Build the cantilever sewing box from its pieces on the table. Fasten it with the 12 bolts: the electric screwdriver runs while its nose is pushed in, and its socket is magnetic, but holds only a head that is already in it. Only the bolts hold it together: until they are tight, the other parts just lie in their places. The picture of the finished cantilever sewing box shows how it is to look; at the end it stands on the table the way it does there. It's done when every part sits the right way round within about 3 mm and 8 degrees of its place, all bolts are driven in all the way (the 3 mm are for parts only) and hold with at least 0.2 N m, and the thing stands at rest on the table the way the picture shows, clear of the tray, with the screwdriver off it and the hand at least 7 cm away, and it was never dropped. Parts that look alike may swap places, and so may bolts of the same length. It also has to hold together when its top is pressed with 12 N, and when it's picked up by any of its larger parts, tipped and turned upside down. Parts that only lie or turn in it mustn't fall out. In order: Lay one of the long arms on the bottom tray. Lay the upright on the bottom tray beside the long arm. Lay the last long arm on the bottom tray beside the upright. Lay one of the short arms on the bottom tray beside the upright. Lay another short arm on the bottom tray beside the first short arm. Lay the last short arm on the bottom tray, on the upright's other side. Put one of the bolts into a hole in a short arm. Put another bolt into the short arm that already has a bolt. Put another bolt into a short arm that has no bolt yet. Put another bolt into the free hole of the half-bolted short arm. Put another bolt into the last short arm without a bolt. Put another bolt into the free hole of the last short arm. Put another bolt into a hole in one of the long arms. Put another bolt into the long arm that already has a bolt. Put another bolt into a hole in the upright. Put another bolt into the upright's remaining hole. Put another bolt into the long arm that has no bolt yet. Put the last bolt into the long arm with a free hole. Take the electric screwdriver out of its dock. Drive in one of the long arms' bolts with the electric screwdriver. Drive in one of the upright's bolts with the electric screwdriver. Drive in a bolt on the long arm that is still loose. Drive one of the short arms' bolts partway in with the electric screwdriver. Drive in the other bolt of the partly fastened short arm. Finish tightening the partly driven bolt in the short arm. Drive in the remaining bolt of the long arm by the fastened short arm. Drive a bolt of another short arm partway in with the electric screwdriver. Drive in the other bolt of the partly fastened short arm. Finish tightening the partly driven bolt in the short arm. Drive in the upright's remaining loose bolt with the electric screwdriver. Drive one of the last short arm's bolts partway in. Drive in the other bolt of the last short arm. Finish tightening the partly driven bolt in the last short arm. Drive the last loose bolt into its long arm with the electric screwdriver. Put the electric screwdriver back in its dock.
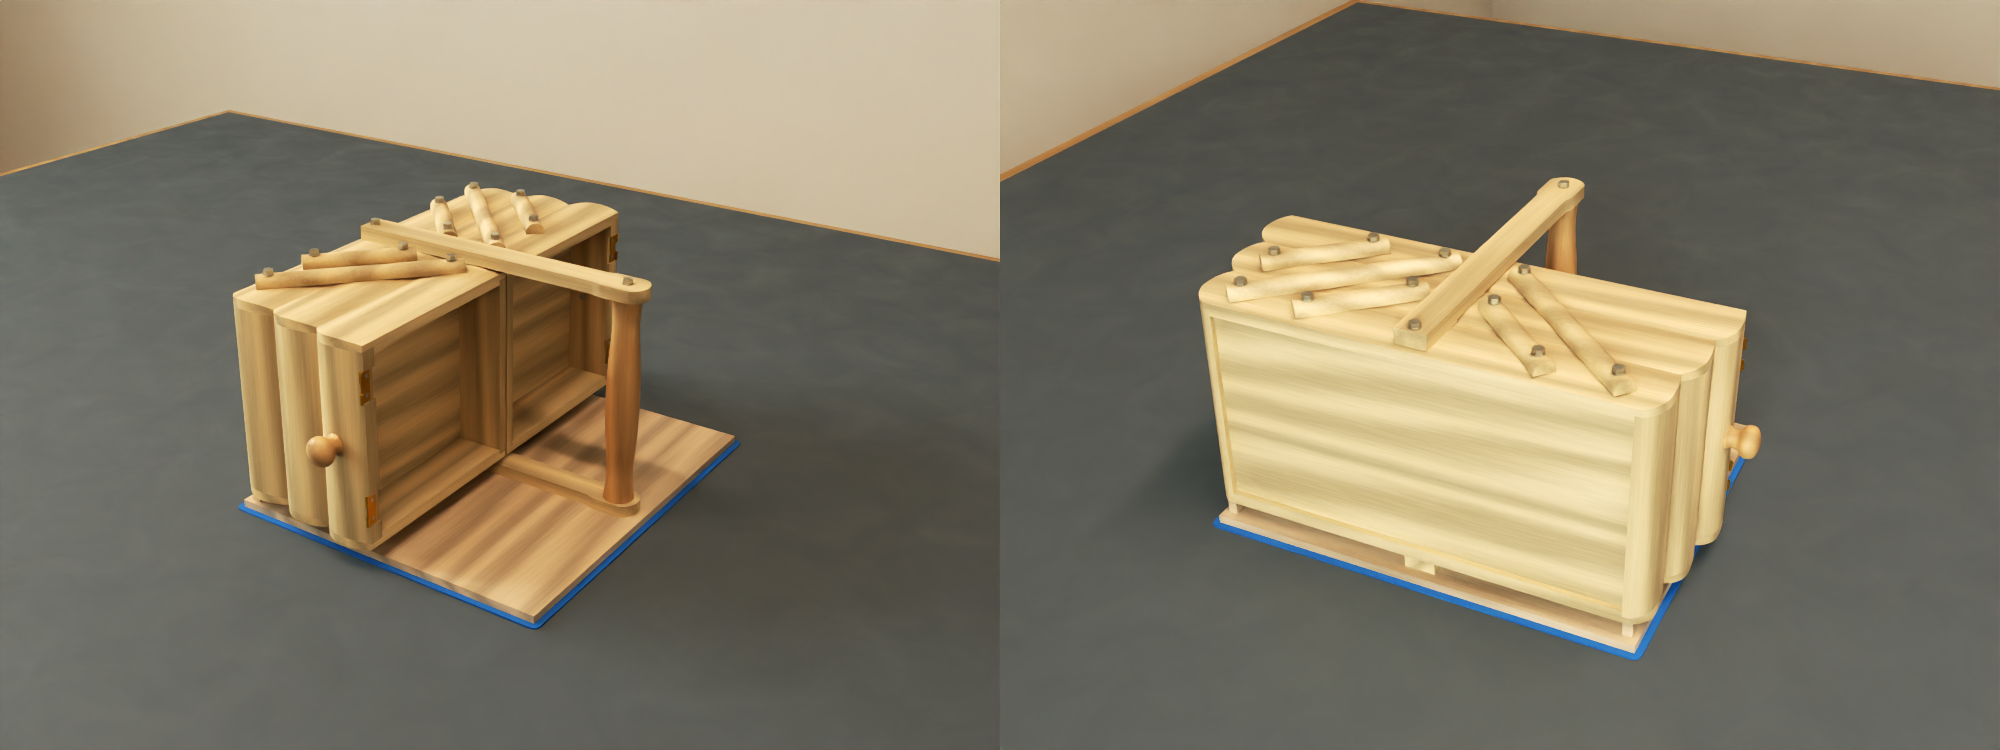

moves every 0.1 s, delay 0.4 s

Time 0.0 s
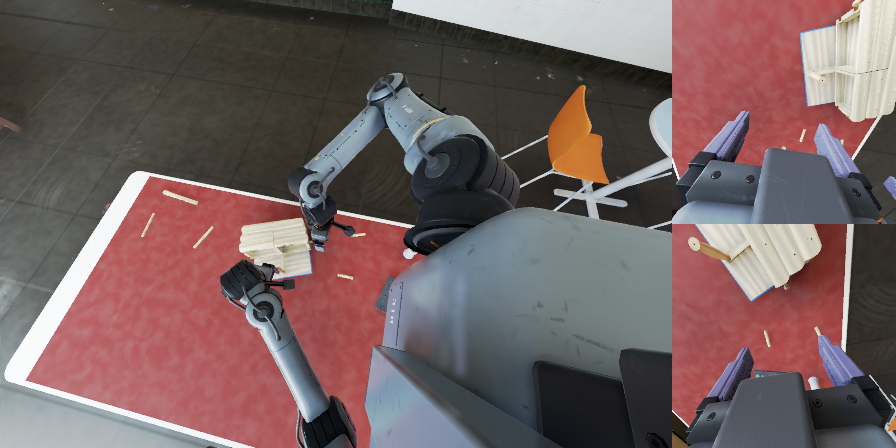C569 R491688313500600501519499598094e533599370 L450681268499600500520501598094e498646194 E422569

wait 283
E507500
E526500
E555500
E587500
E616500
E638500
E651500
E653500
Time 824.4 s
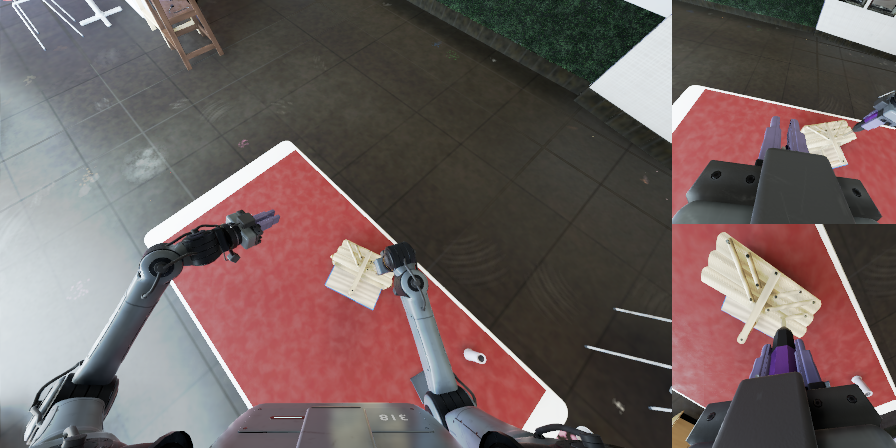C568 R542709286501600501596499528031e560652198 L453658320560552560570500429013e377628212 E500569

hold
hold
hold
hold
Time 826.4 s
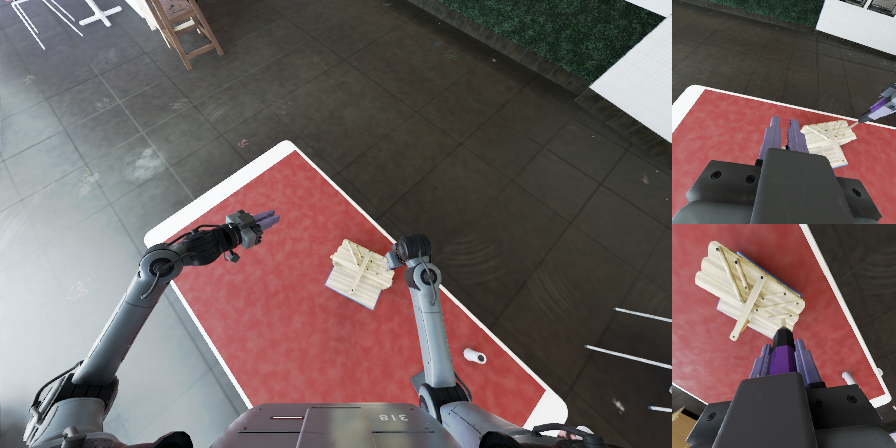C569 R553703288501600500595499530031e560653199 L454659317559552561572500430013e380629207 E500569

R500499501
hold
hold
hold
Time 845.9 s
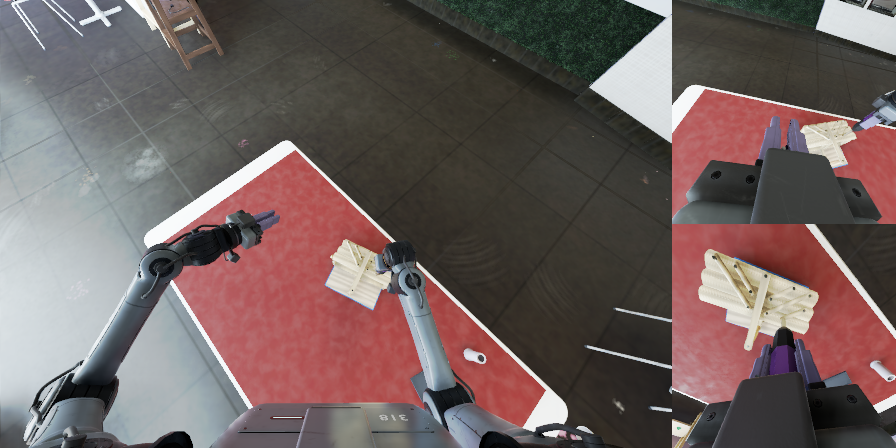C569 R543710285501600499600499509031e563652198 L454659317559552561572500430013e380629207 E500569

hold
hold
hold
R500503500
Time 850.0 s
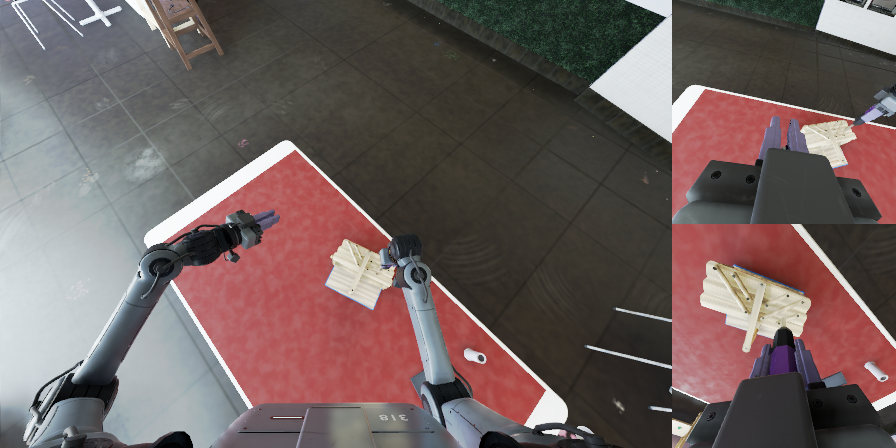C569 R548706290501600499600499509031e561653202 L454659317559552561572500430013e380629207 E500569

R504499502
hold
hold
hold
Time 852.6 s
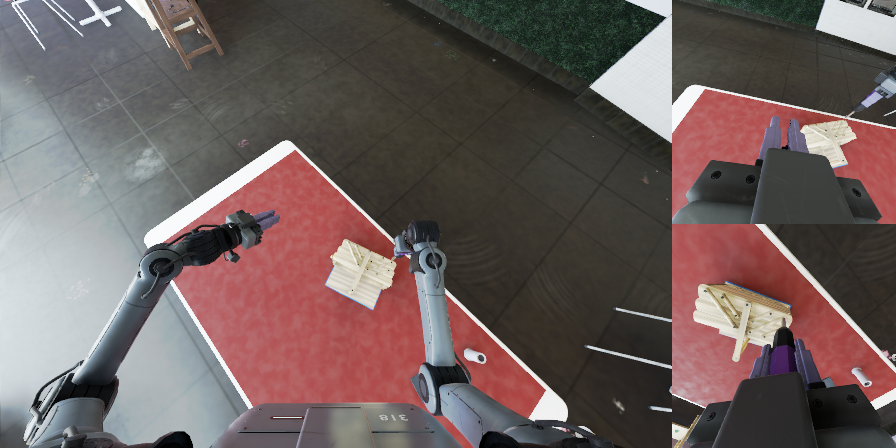C569 R559702298501600501600499509031e561653209 L454659317559552561572500430013e380629207 E500569

R500504499
hold
hold
hold
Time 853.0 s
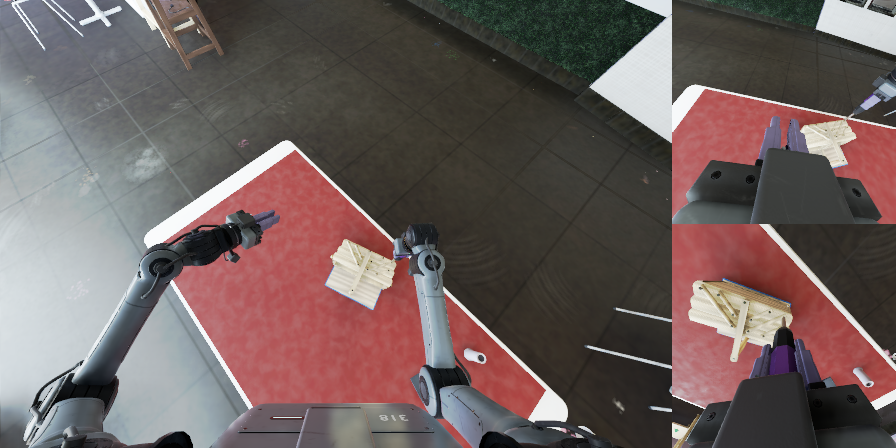C569 R559706297501600500600499509031e561653208 L454659317559552561572500430013e380629207 E500569

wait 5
R501500500
R501501500
R500501500
R500501501
R500501501
R501501500
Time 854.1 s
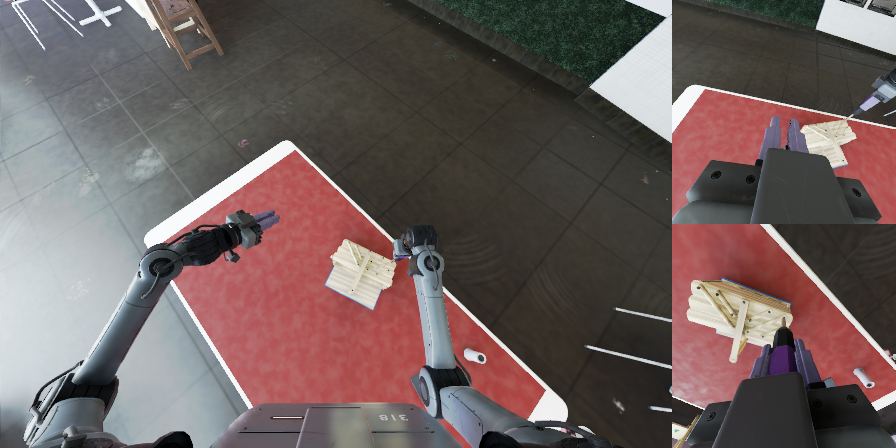C569 R559707297501600500600499509031e561653207 L454659317559552561572500430013e380629207 E500569

R501501500
R501501500499500500500
R500501500
hold
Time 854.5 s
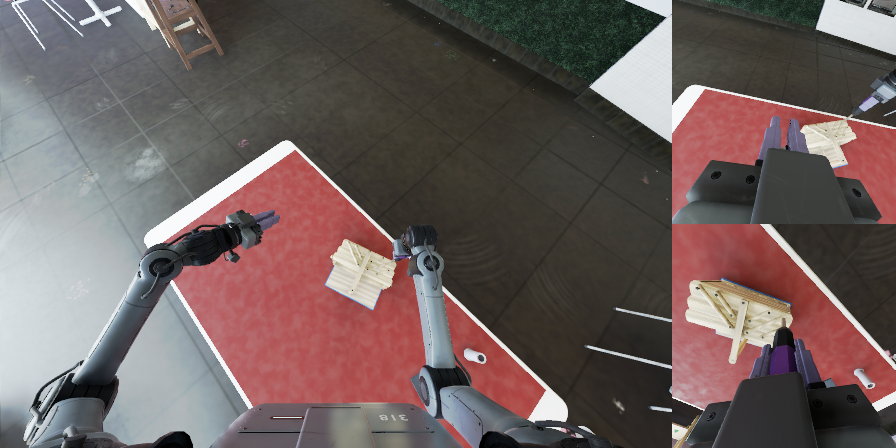C569 R559708297501600500600499509031e561653208 L454659317559552561572500430013e380629207 E500569

R501500499
R501500500
R500501500
hold
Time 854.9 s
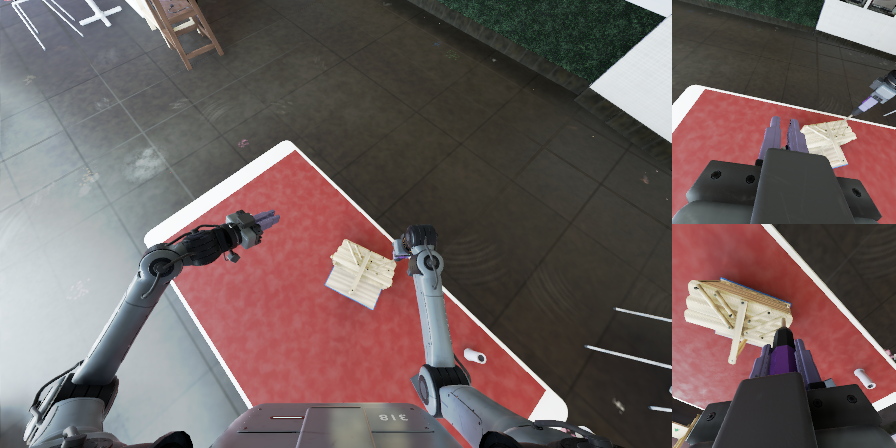C569 R559709297501600499600499509031e561653208 L454659317559552561572500430013e380629207 E500569

hold
hold
hold
hold
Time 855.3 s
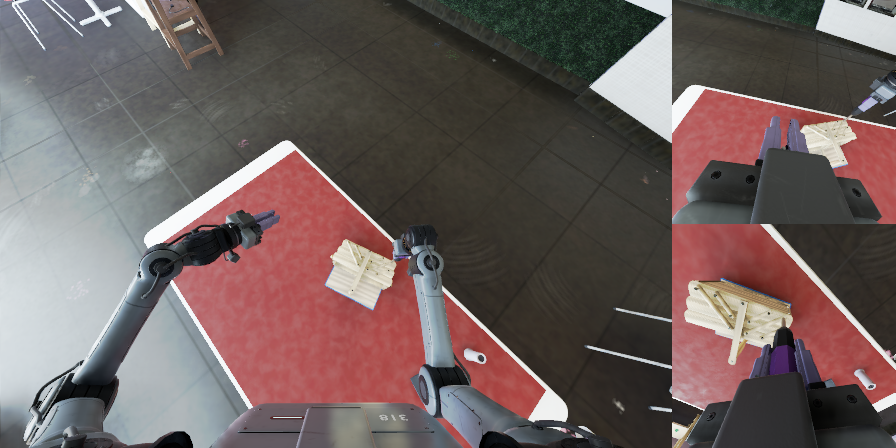C568 R558708299501600499600499507031e559652210 L453658320560552560570500429013e377628212 E500569

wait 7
R501503499
R501503498
R500503498
R500503498
hold
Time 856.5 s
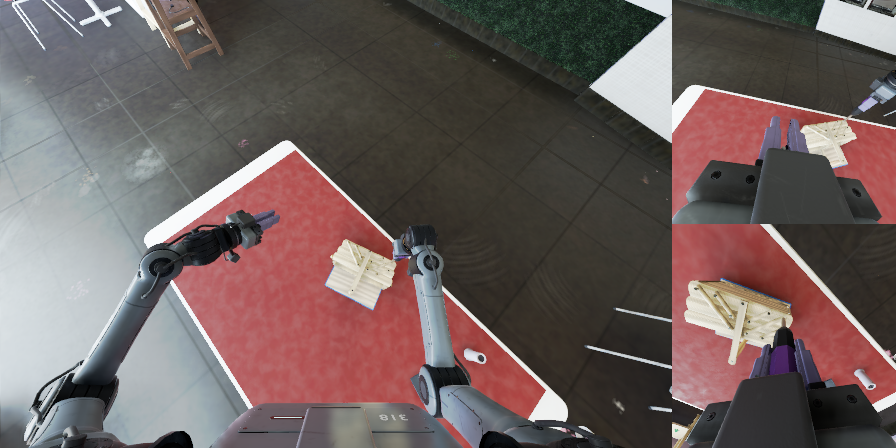C568 R558708299501600500600499507031e559652210 L453658320560552560570500429013e377628212 E500569

R501503498
R501504498
hold
hold
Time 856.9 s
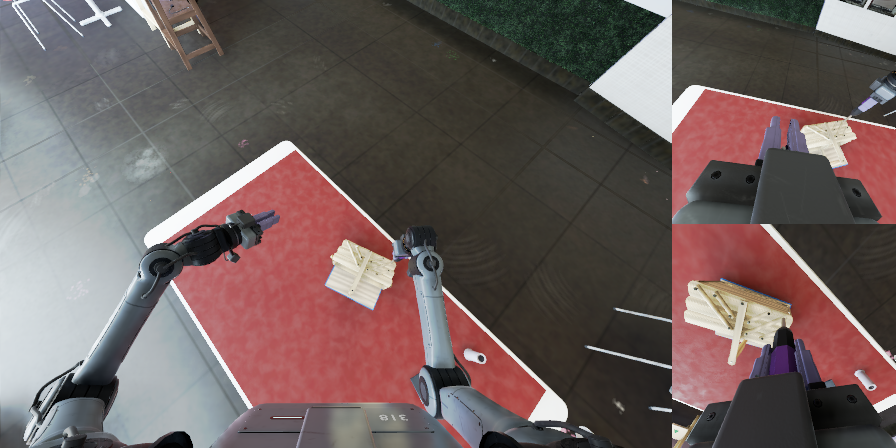C568 R558709299501600500600499507031e559652209 L453658320560552560570500429013e377628212 E500569

R500504498
hold
R501504497
hold
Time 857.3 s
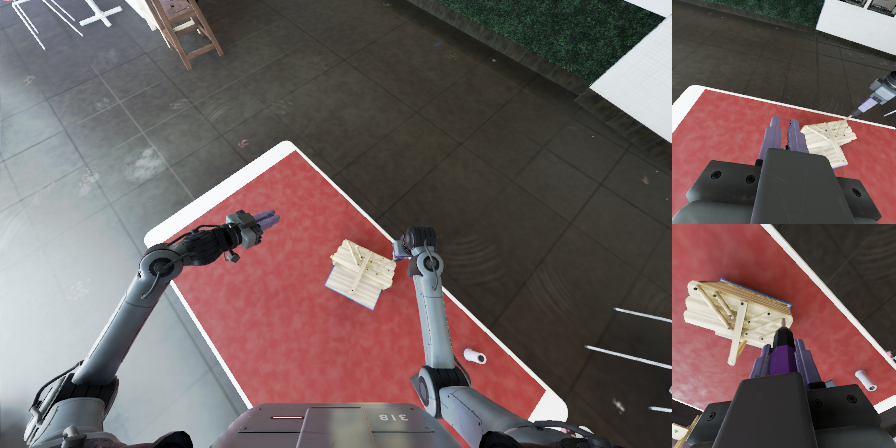C568 R558709299501600500600499507031e559652209 L453658320560552560570500429013e377628212 E500569

R500504497
R500504498
hold
R500504498
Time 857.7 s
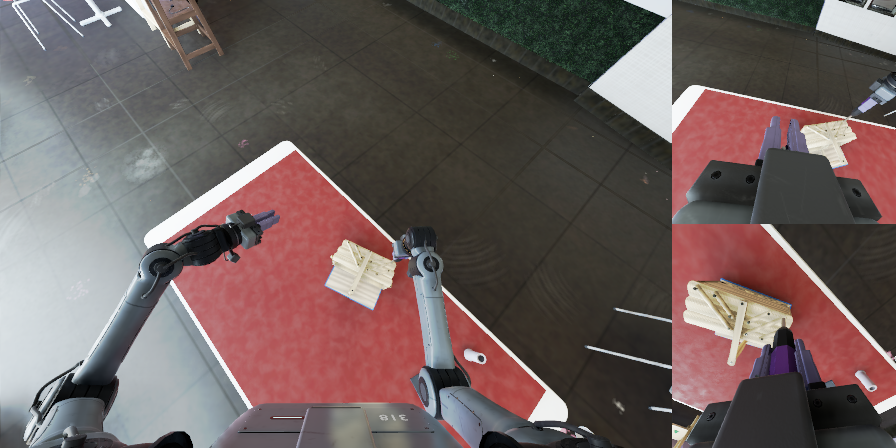C568 R558709299501600500600499507031e559652209 L453658321560552560570500429013e377628212 E500569

hold
R500504497
R501504497
hold
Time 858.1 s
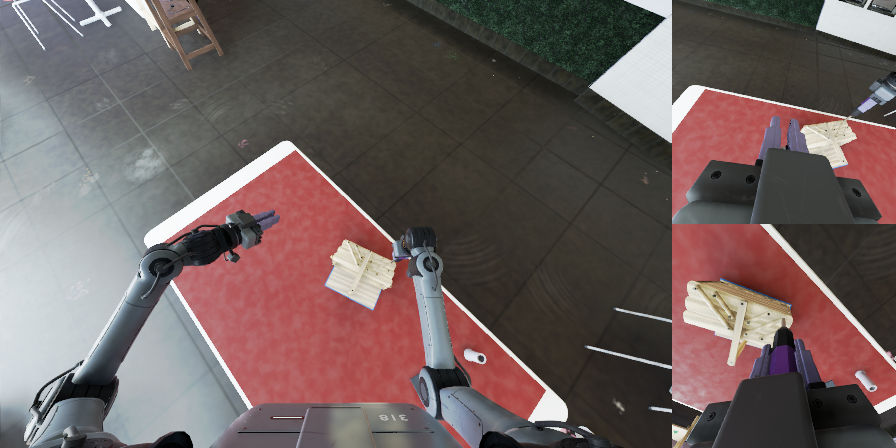C568 R558710299501600500600499507031e559652209 L453658320560552560570500429013e377628212 E500569

R500505498
hold
hold
R501504497
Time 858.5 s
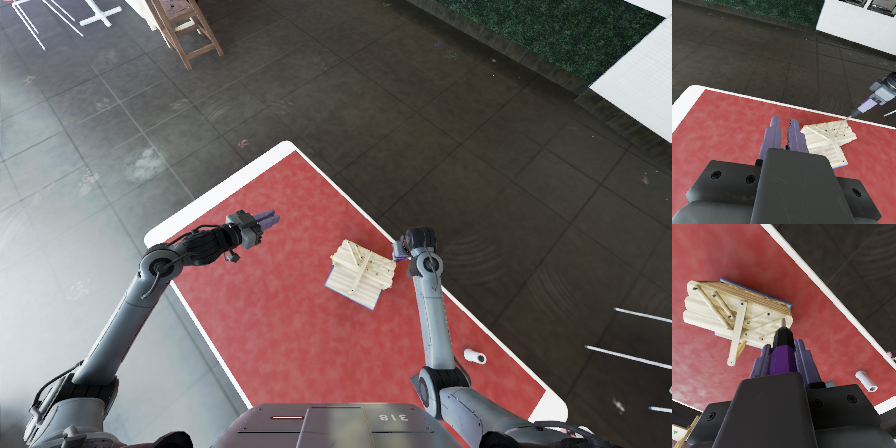C568 R558710299501600501600499507031e559652209 L453658320560552560570500429013e377628212 E500569

hold
hold
R500505497
hold
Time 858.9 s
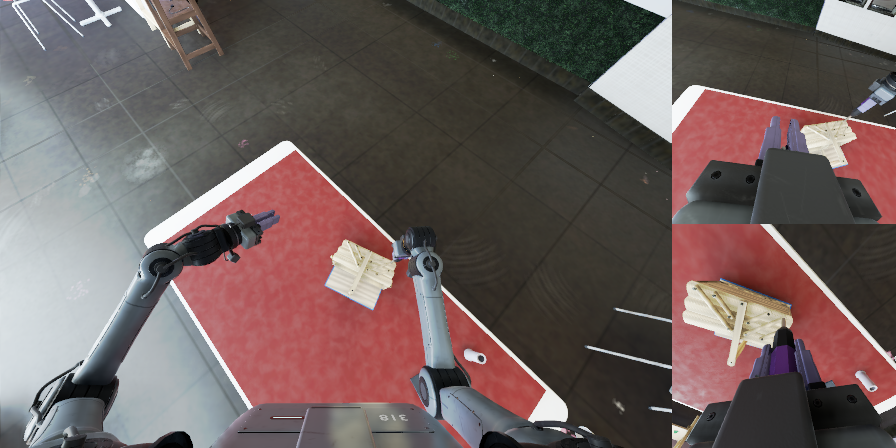C568 R558710299501600500600499507031e559652209 L453658320560552560570500429013e377628212 E500569

hold
hold
hold
R500505498
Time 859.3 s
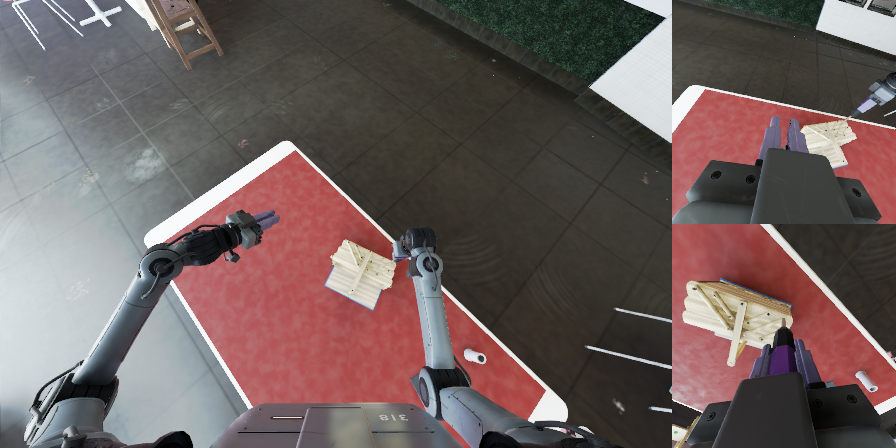C568 R558710299501600501600499507031e559652209 L453658321560552560570500429013e377628212 E500569

hold
hold
R501505497
hold
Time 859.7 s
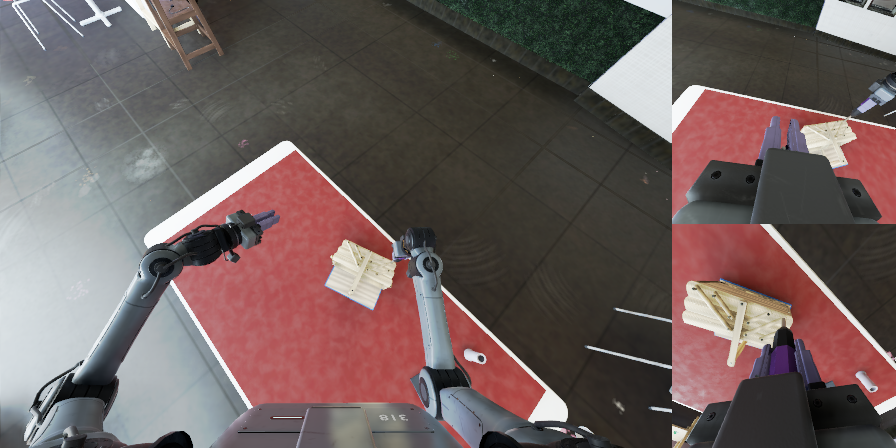C568 R558710299501600501600499507031e559652209 L453658320560552560570500429013e377628212 E500569

hold
hold
hold
hold
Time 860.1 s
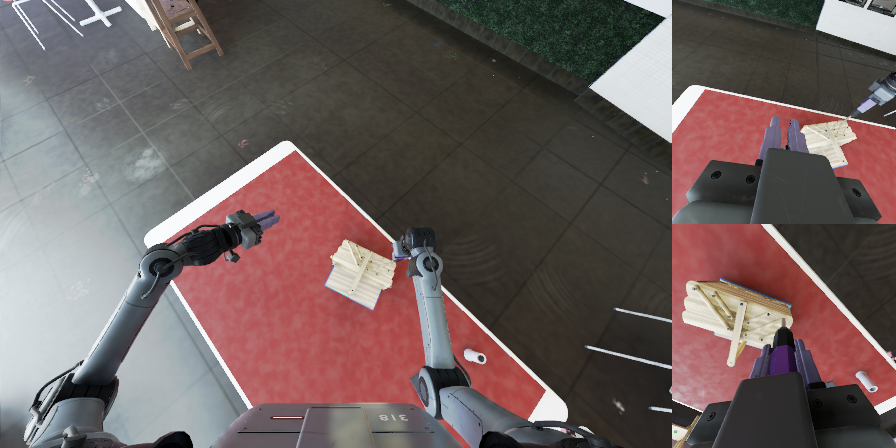C568 R558710299501600500600499507031e559652209 L453658321560552560570500429013e377628212 E500569

hold
hold
hold
hold
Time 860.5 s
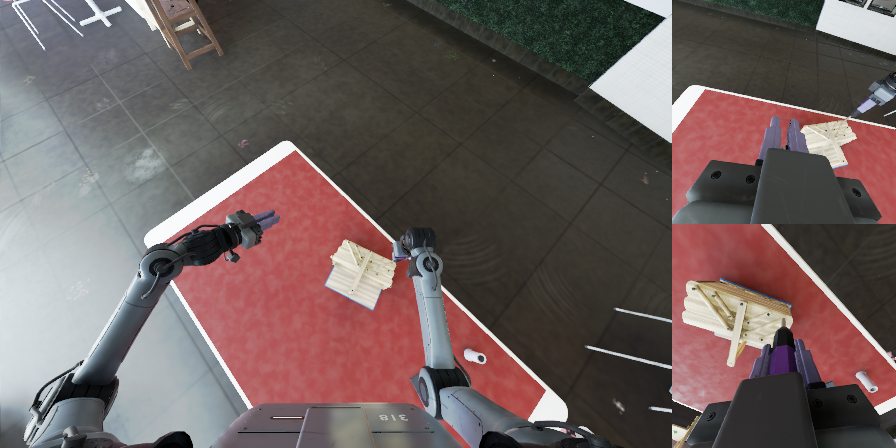C568 R558710299501600501600499507031e559652209 L453658320560552560570500429013e377628212 E500569

hold
R500505497
hold
hold
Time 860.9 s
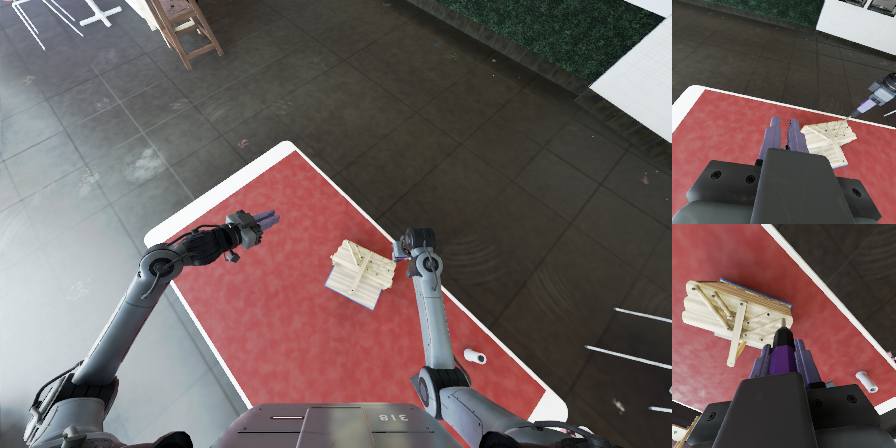C568 R558710299501600501600499507031e559652209 L453658320560552560570500429013e377628212 E500569

hold
hold
hold
hold
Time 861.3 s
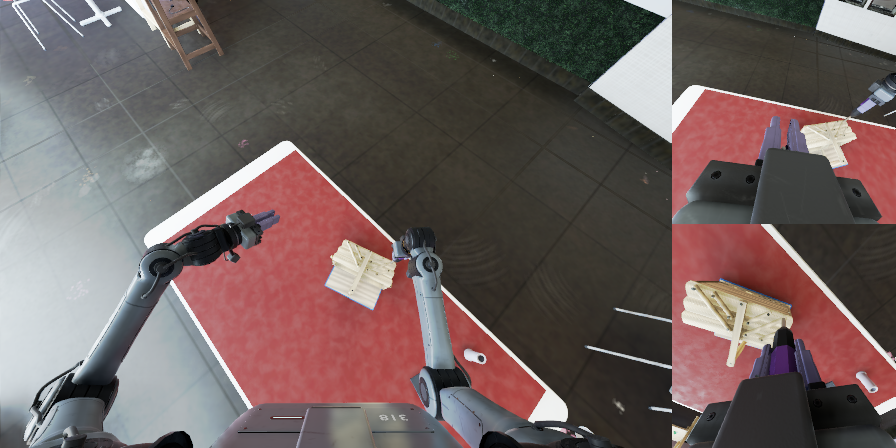C568 R558711299501600501600499507031e559652209 L453658321560552560570500429013e377628212 E500569

R500505498
hold
hold
hold
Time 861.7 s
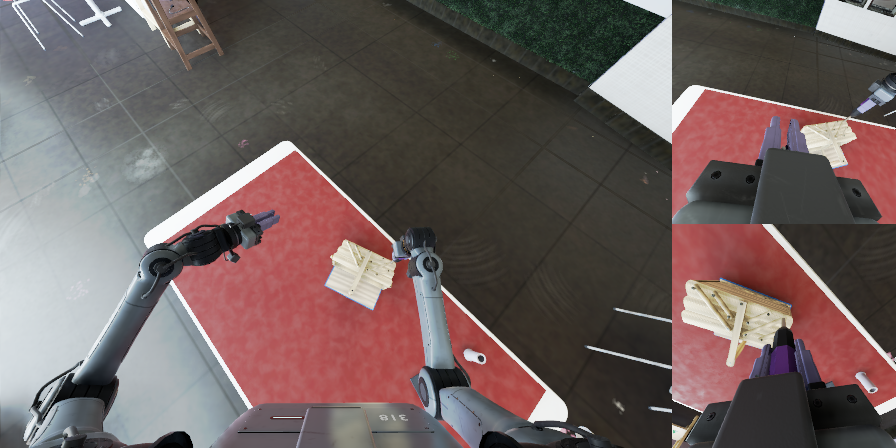C568 R558711299501600500600499508031e558652209 L453658321560552560570500429013e377628212 E500569

hold
hold
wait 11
R500505497
hold
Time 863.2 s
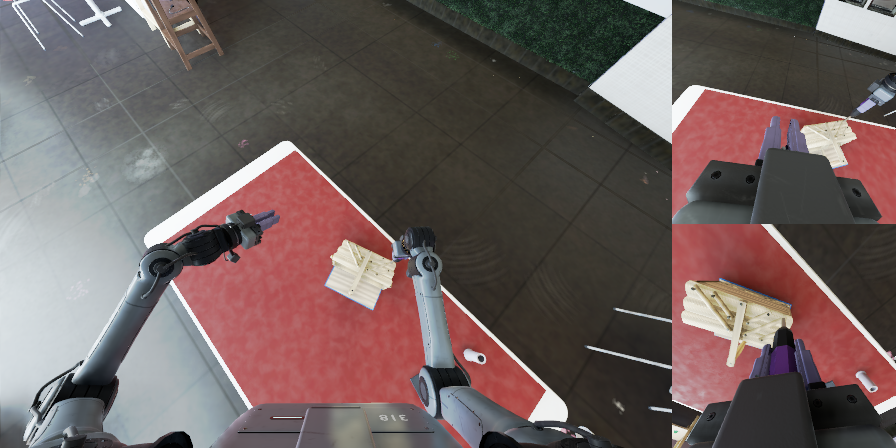C568 R558711299501600500600499507031e559652209 L453658320560552560570500429013e377628212 E500569

hold
hold
hold
hold
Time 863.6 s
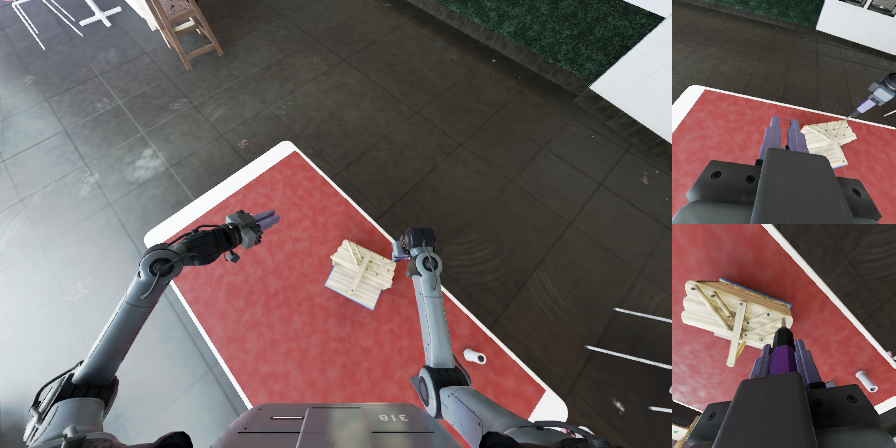C568 R558711299501600500600499507031e559652209 L453658321560552560570500429013e377628212 E500569

hold
hold
hold
hold
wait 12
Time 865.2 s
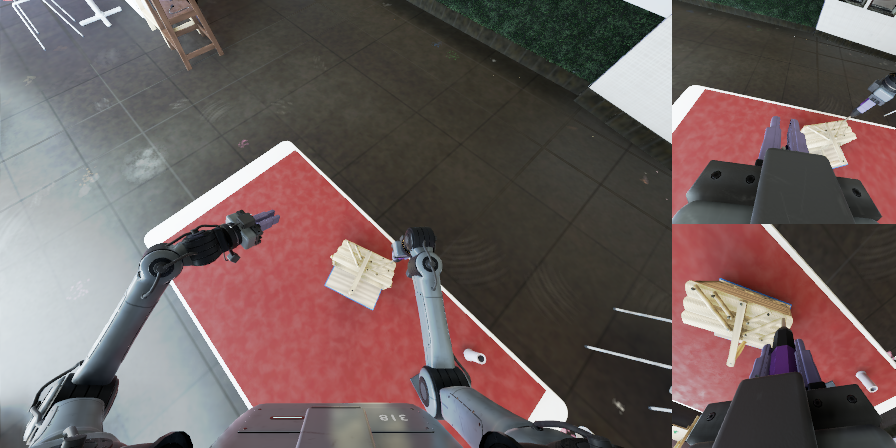C568 R558711299501600500600499507031e559652209 L453658321560552560570500429013e377628212 E500569

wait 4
R501503498
R501500498
R499494500
R495488503
R489483508
R482480513
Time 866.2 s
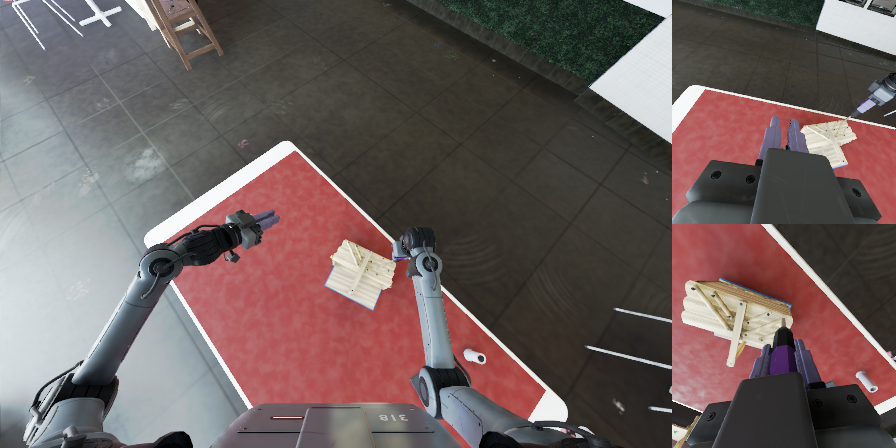C568 R558711299501600500600499507031e559652209 L453658320560552560570500429013e377628212 E500569

R482483513
R485489510
R491494507
hold
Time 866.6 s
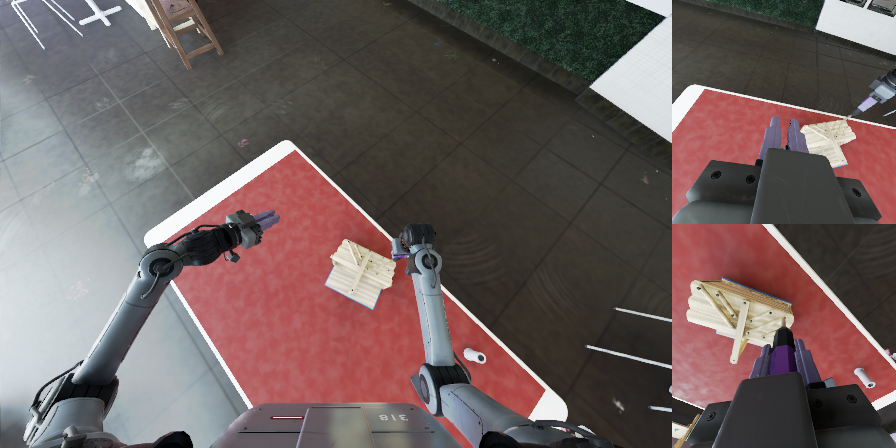C569 R557707298501600499600499509031e561653209 L454659316559552561572500430013e380629207 E500569

hold
hold
hold
hold
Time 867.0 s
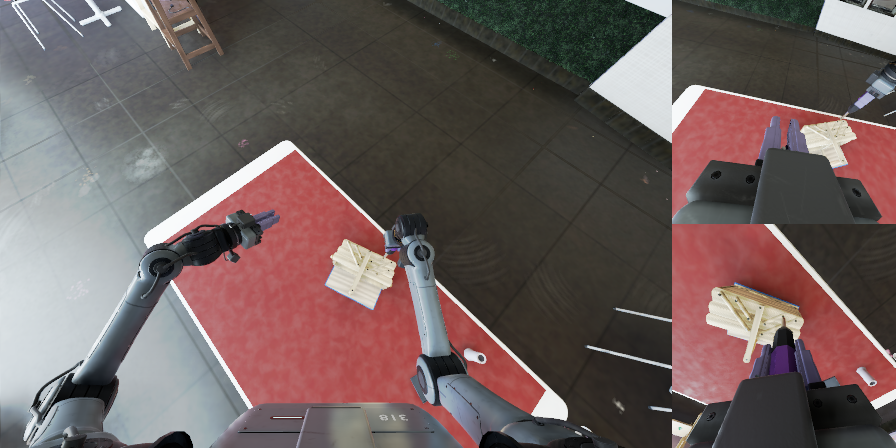C569 R550702302501600499600499509031e561652214 L454659317559552561572500430013e380629207 E500569

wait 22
R500500501500498500500
R500501501500495500500
R501502500500490500500
R501503499500487500500
R501504499500486500500
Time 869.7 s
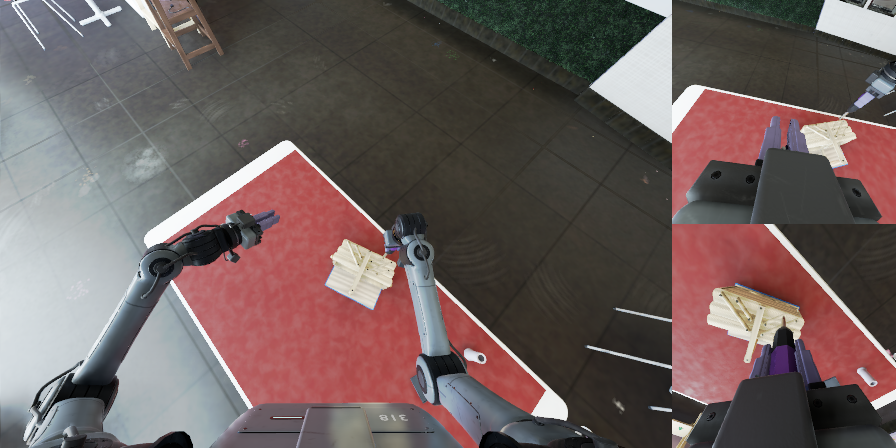C569 R550702302501600499600499509031e560652214 L454659317559552561572500430013e380629207 E500569

R501504500500485500500
R501505500500487500500
R501505499500490500500
R501505499500494500500
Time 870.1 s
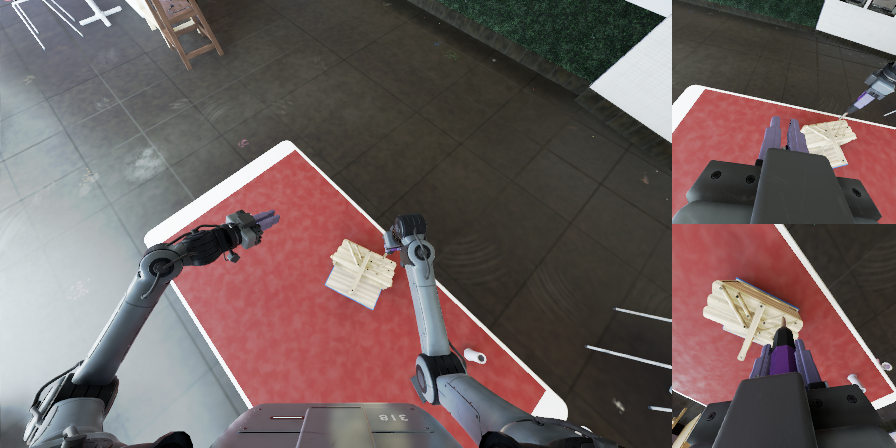C569 R551703302501600499597499522031e560652214 L454659317559552561572500430013e380629207 E500569

R501504500500497500500
hold
hold
R500499501
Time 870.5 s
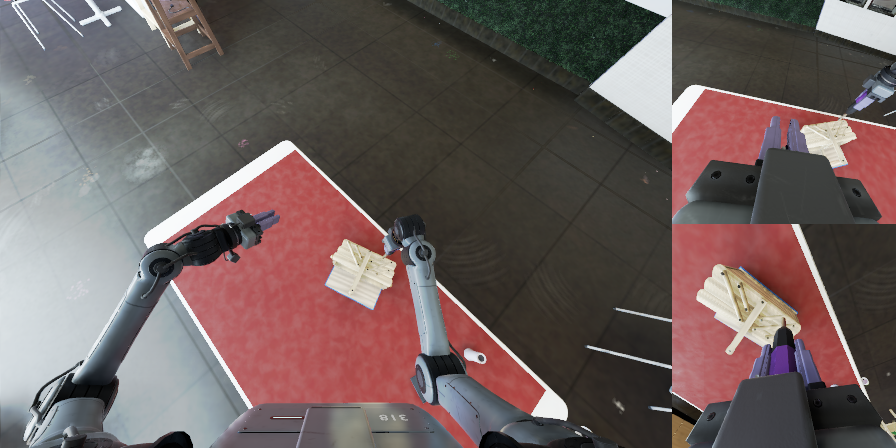C569 R551706302502600500591499541031e560652214 L454659317559552561572500430013e380629207 E500569

hold
hold
hold
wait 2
R500499500
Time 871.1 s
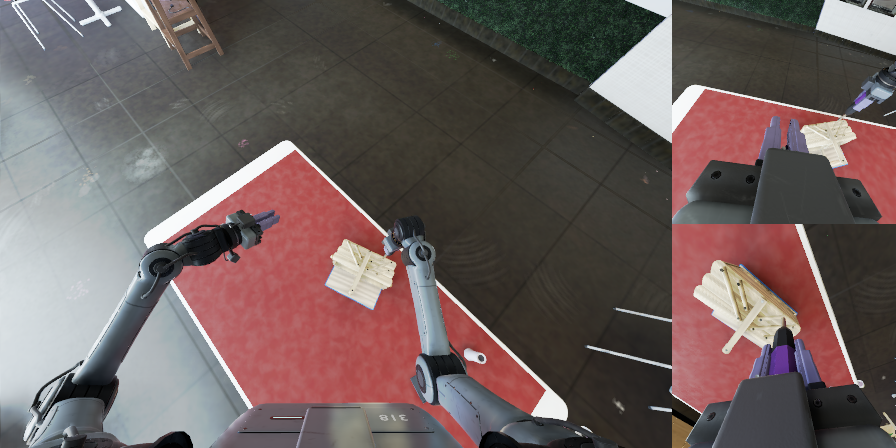C569 R551707302502600500590499543031e560652214 L454659317559552561572500430013e380629207 E500569

R499500500
R499500499
R500500499
R500500500
R500500500
R499500500
hold
R499500500
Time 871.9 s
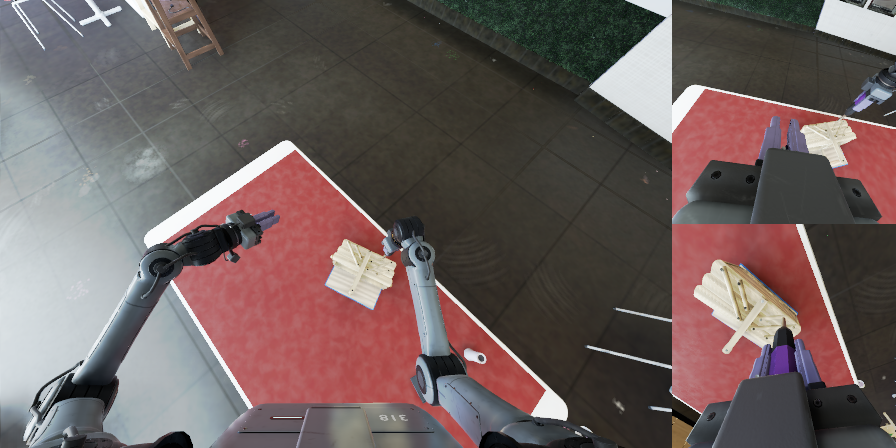C569 R551708302502600500590499543031e560652214 L454659317559552561572500430013e380629207 E500569

R500500500
R500501499
hold
hold
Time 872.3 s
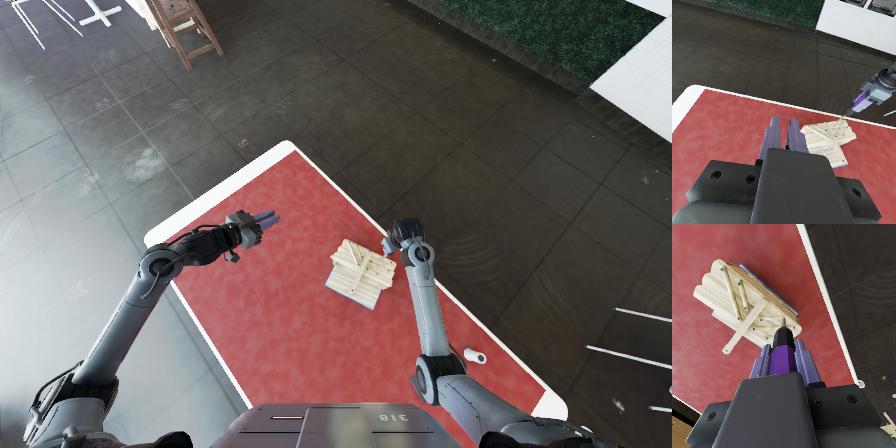C569 R551708302502600500590499543031e560652214 L454659317559552561572500430013e380629207 E500569

R499500500
hold
hold
hold
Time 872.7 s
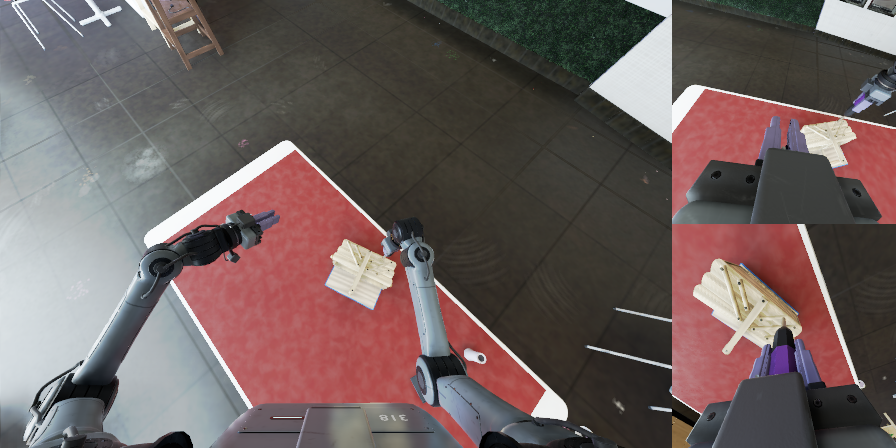C569 R551709301501600500590499543031e560652213 L454659317559552561572500430013e380629207 E500569

hold
hold
hold
hold
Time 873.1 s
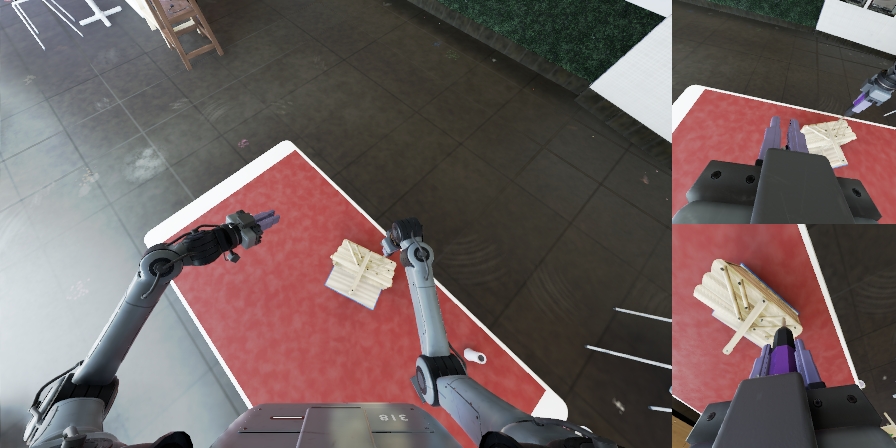C569 R551709301501600499590499543031e560652213 L454659317559552561572500430013e380629207 E500569

hold
hold
R500501500
hold
R500502500
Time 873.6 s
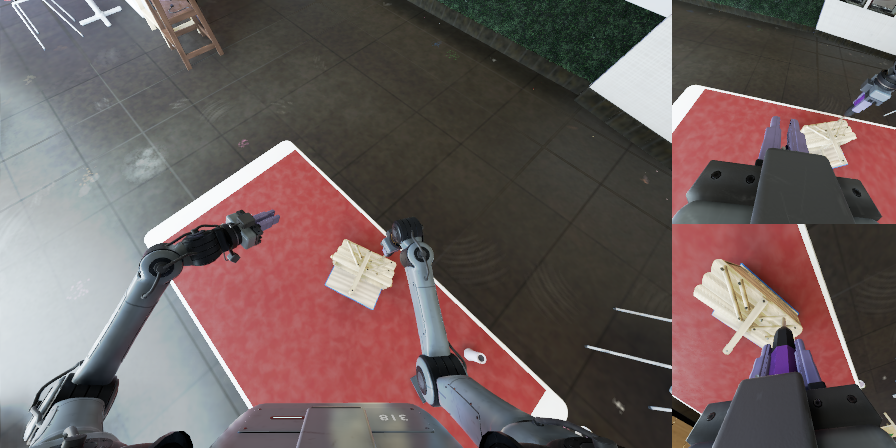C569 R551709301501600500590499543031e560652213 L454659317559552561572500430013e380629207 E500569

hold
hold
hold
hold
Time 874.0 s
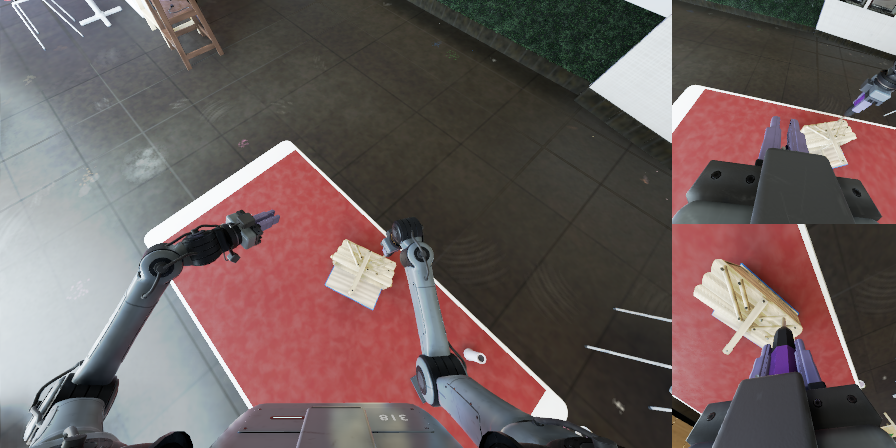C568 R550708303501600499591499541031e558652215 L453658320560552560570500429013e377628212 E500569

hold
hold
hold
hold
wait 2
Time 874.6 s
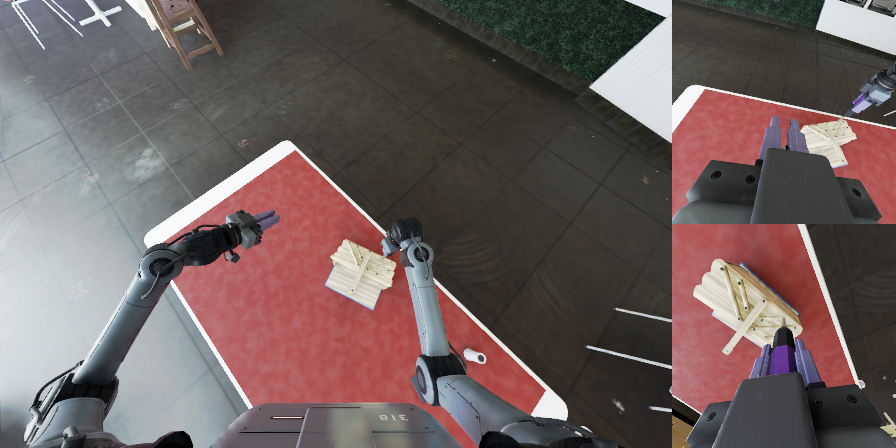C569 R551709301501600499590499543031e560652213 L454659317559552561572500430013e380629207 E500569

hold
hold
hold
hold
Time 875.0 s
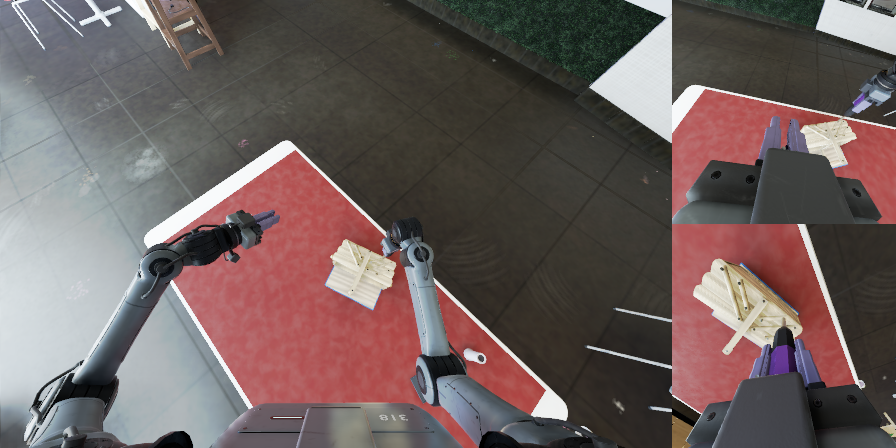C569 R551709301501600499590499543031e560652214 L454659317559552561572500430013e380629207 E500569

hold
hold
hold
hold
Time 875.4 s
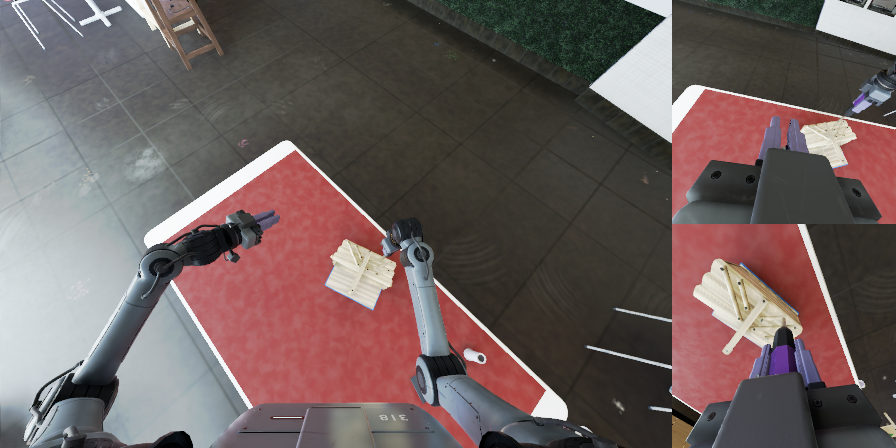C569 R551709301501600499590499543031e560652213 L454659317559552561572500430013e380629207 E500569

hold
hold
hold
hold
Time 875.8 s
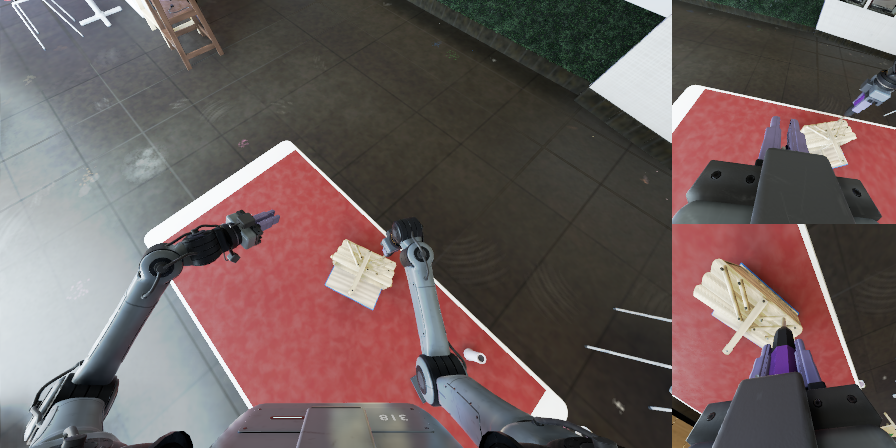C569 R551709301501600499590499543031e560652214 L454659317559552561572500430013e380629207 E500569

R500501500
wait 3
R500502499
R500503499
R500503499
R500503499
R500504499
